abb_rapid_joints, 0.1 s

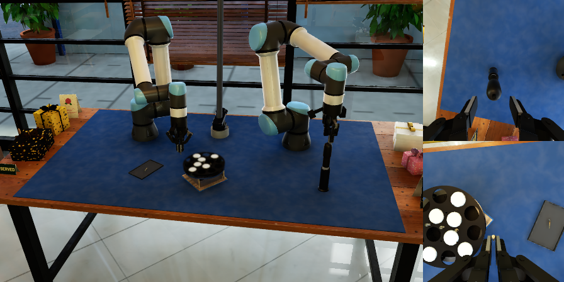R joints 27 -2 127 135 94 31, 405 -113 908, 20 1 -98, -7 -100 -3, 6. L joints -37 -14 113 99 90 -112, 449 542 1036, -1 -1 -100, -97 -26 1, 55. Camera 2000 385 1867, -85 -19 -49, -19 98 -4
T_ROB_R: MoveAbsJ [27.2,-2.3,126.8,134.9,94.4,31.0], vmax, fine, tool0;
T_ROB_R: g_MoveTo 6.1;
T_ROB_L: MoveAbsJ [-37.0,-13.9,112.6,98.6,90.0,-112.1], vmax, fine, tool0;
T_ROB_L: g_MoveTo 54.8;

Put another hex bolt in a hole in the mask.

T_ROB_R: MoveAbsJ [34.5,-0.5,128.9,145.9,101.0,36.0], vmax, fine, tool0;
T_ROB_R: g_MoveTo 0.5;
